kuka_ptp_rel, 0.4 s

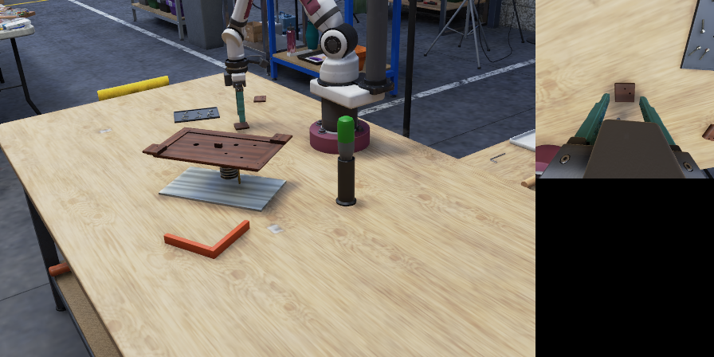R joints 61 32 124 -7 28 -45, 159 -283 43, 0 1 -100, -41 -91 -1, 55. Camera 957 1205 667, -45 -77 -45, -84 53 -6

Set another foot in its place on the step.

PTP_REL {A1 -0.15, A2 3.83, A3 -0.43, A4 0.74, A5 -4.07, A6 -2.36}
GRIP(58.2)
